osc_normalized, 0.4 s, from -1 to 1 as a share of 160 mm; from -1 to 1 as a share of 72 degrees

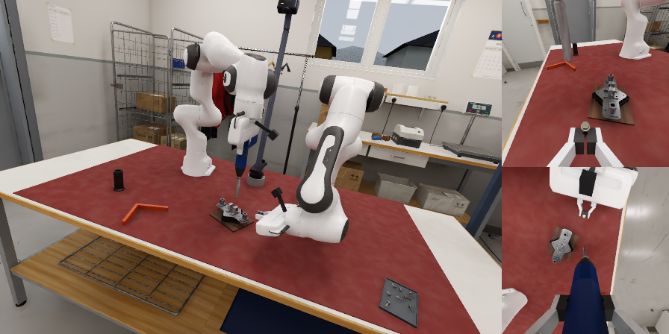R 526 68 350, 0 -1 -100, 100 0 0, 34. L 526 164 124, -22 -95 -24, -97 23 -5, 3. Camera 1262 304 576, -90 -25 -35, -31 94 13

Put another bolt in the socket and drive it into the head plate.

[-0.099, 0.130, -0.097, 0.000, 0.000, 0.000, 0.40, -0.063, -0.293, 0.011, -0.030, 0.038, 0.007, 1.00]
